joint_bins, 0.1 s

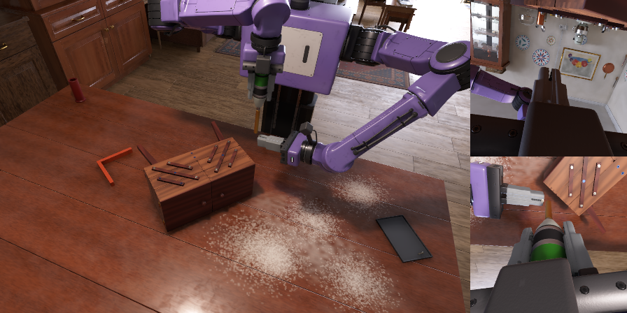R joints 109 19 99 95 -25 -128 111, 424 3 381, 1 0 -100, 26 -96 1, 37. L joints 115 41 33 110 56 -57 52, 425 25 230, -10 -98 -14, 99 -10 0, 2. Torso joints 758. Base. Camera 1066 182 785, -68 -25 -69, -38 93 3

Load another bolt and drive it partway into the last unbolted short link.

128 128 128 128 128 128 128 73 128 128 128 128 128 128 128 0 128 128 128 128
